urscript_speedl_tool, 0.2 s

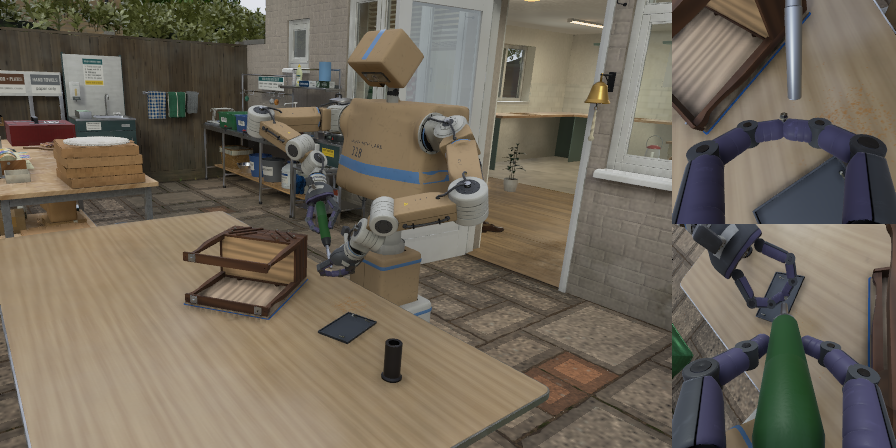R -19 430 1458, 18 68 -71, -89 41 17, 23, tips 0 -19 145, 0 21 146. L 1 537 1340, -41 71 58, 90 18 41, 0, tips 0 6 129, 0 -6 130. Base. Camera 654, 1 28 96, 100 -4 0

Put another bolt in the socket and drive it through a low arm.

speedl(in_tool([0.000, 0.000, 0.000, 0.00, 0.00, 0.00]), a=5) # right
rq_move(239) # right
set_thumb([0.000, 0.000, 0.000]) # right
set_index([0.000, 0.000, 0.000]) # right
speedl(in_tool([0.010, 0.017, 0.005, 0.00, 0.00, 0.00]), a=5) # left
rq_move(255) # left
set_thumb([0.000, 0.000, 0.000]) # left
set_index([0.000, 0.000, 0.000]) # left
set_base([0.000, 0.000, 0.00])
